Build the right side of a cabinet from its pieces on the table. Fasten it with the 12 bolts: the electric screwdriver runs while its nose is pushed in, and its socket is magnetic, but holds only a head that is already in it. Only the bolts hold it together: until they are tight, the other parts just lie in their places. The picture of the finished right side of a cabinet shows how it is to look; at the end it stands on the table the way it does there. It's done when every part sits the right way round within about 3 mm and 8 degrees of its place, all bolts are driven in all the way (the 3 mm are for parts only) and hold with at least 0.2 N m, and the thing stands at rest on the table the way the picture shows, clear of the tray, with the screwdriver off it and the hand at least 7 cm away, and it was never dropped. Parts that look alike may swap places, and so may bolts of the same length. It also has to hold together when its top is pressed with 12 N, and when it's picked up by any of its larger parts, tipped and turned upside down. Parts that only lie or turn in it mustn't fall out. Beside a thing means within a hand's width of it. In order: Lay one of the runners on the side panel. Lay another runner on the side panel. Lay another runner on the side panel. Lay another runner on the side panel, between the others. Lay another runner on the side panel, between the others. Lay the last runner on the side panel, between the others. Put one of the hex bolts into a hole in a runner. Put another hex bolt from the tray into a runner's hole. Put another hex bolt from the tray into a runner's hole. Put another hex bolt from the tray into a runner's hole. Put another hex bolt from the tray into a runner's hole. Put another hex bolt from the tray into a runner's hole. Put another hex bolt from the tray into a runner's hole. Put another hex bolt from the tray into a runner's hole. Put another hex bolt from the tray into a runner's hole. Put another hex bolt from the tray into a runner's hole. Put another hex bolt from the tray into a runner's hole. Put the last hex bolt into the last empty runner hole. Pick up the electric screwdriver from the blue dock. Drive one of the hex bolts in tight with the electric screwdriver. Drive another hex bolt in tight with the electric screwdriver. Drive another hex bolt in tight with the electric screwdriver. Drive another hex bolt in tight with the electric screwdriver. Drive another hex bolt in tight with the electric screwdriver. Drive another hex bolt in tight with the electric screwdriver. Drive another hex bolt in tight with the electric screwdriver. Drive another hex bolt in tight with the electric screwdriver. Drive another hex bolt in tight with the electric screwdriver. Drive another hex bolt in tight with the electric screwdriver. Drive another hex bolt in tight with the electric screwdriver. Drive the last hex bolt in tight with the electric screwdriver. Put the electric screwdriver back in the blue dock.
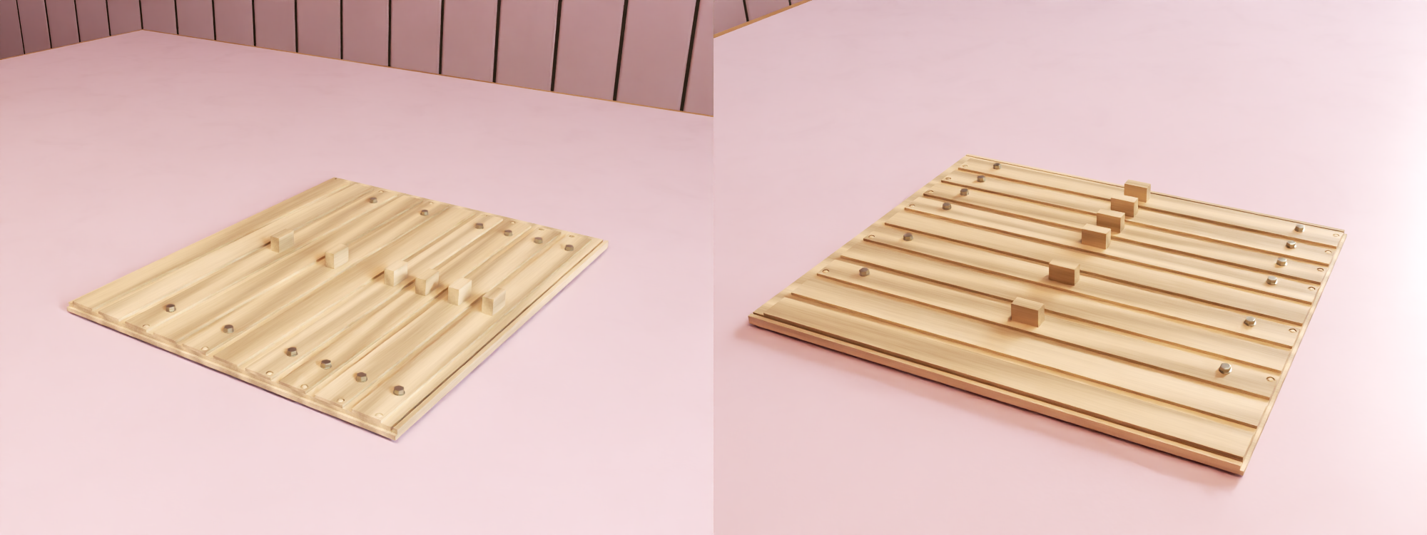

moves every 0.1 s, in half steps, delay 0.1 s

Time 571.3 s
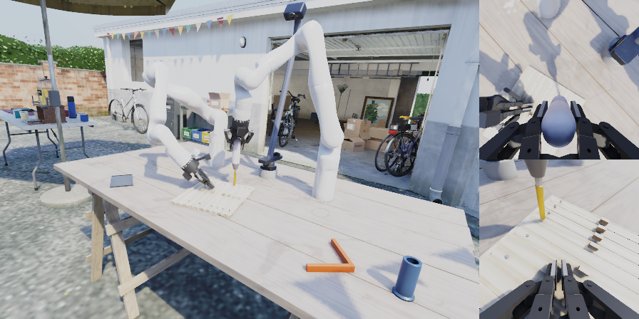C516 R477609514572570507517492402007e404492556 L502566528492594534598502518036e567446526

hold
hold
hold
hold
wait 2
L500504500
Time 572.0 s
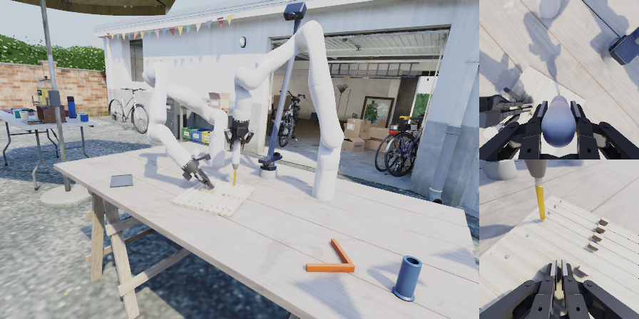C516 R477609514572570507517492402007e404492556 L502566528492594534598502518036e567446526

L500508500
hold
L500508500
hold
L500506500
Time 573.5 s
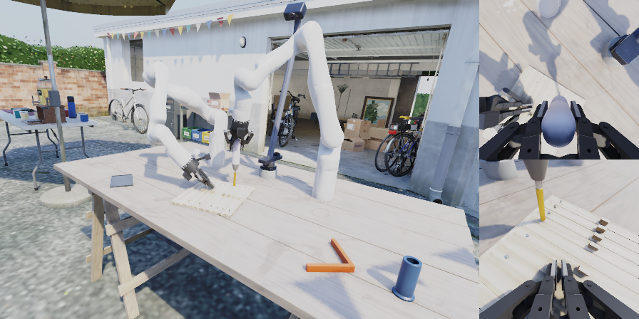C516 R477609514572570507517492402007e404492556 L502567528492594534598501518036e566447526

L500498498
hold
hold
hold
hold
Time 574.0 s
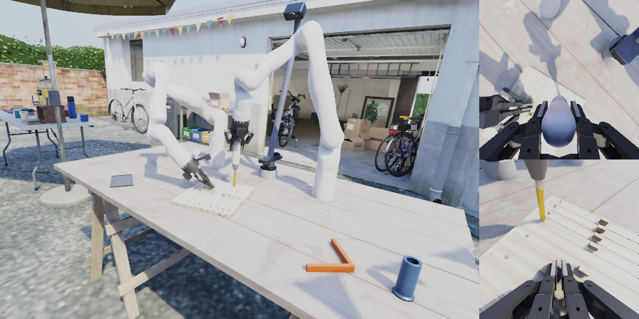C516 R477609514572570507517492402007e404492556 L502567528492594534598502518036e567447525

hold
hold
hold
L500498500
hold
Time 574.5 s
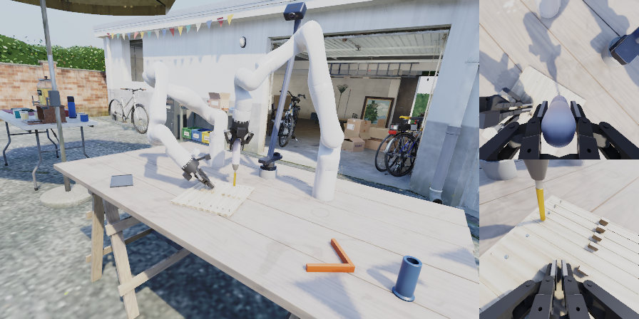C516 R477609514572570507517492402007e404492556 L502567528492594534598502518036e566447525

hold
hold
L500500500
L500504500
L498506500
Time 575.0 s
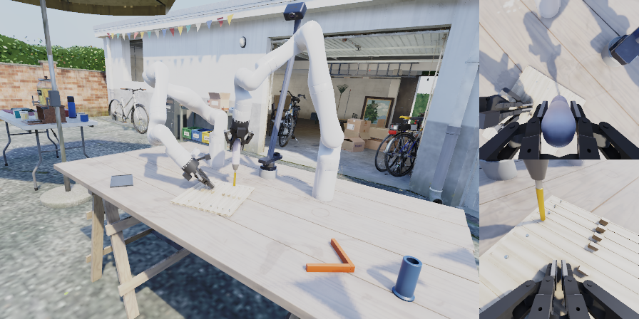C516 R477609514572570507517492402007e404492556 L502567528492594534598502518036e567447526

L500510500
L500510500
L500510500
L500510498
hold
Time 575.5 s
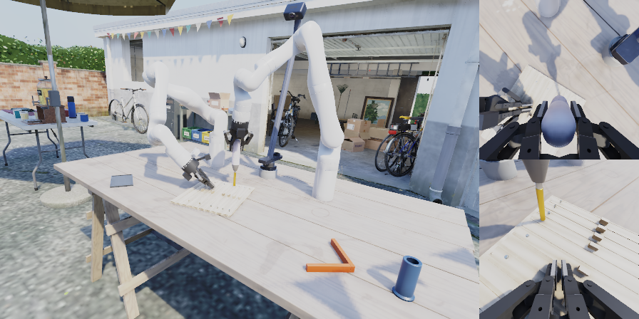C516 R477609514572570507517492402007e404492556 L501568528493594534598501518036e566447526

hold
L500508500
hold
hold
L500510500
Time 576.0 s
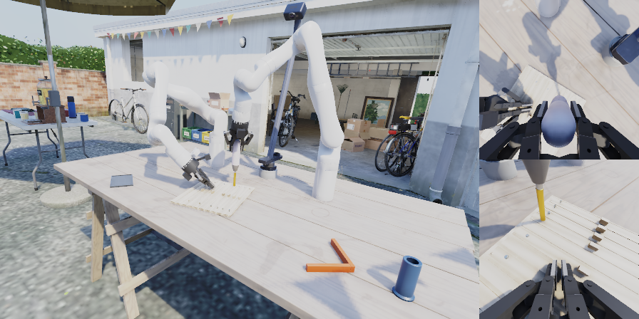C516 R477609514572570507517492402007e404492556 L501568528493594535598501518036e565447525

hold
hold
hold
hold
hold
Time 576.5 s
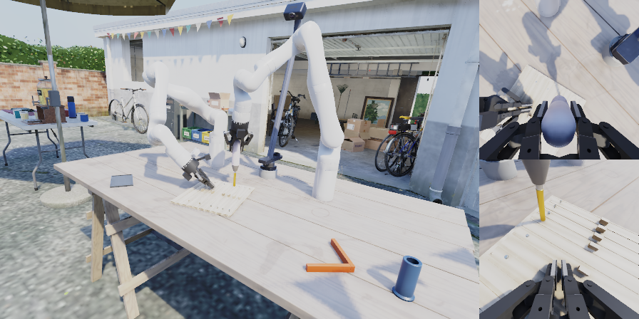C516 R477609514572570507517492402007e404492556 L501568528493594535598501518036e565447525

L502510500
hold
hold
hold
L500510500
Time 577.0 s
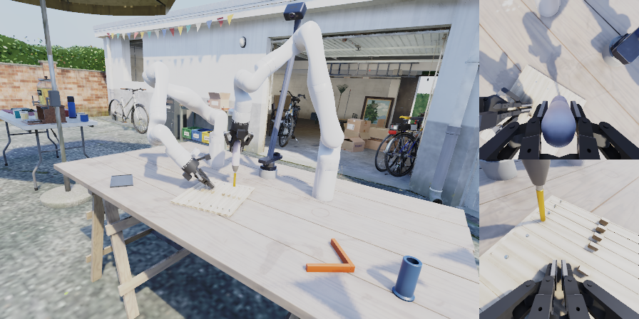C516 R477609514572570507517492402007e404492556 L502568528492594535598501518036e565447525

hold
hold
hold
hold
L500510500
L500512500
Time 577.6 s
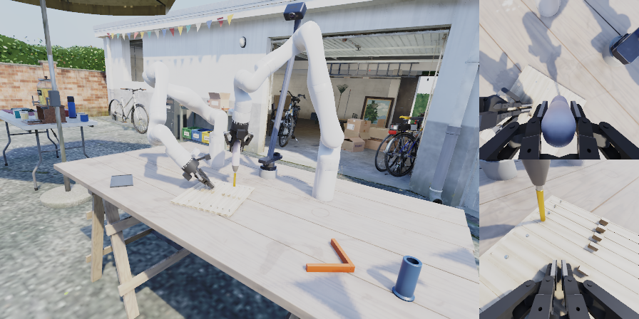C516 R477609514572570507517492402007e404492556 L501568528492594534598501518036e565447525

hold
hold
hold
hold
hold
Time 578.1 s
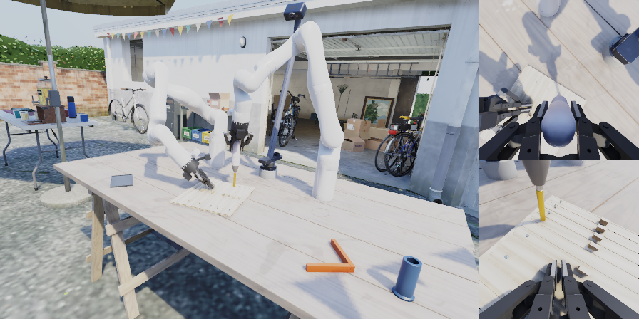C516 R477609514572570507517492402007e404492556 L501568528493594534598501518036e565447526

hold
hold
hold
hold
hold
hold
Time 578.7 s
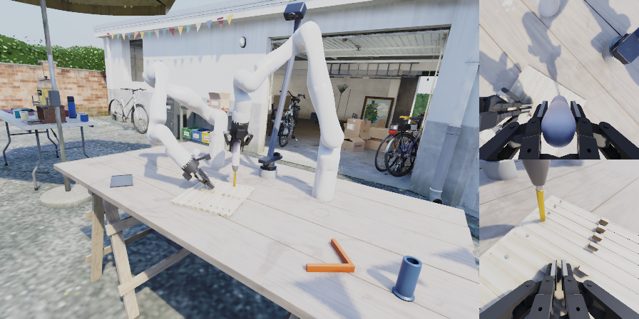C516 R477609514572570507517492402007e404492556 L501568528493594534598501518036e565447526

hold
hold
hold
hold
hold
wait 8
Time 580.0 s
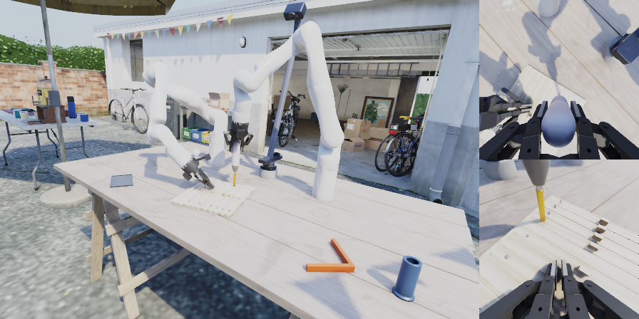C516 R477609514572570507517492402007e404492556 L501568528493594534598501518036e565447526

hold
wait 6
L502510500
L502504500
L502496500
L502484500
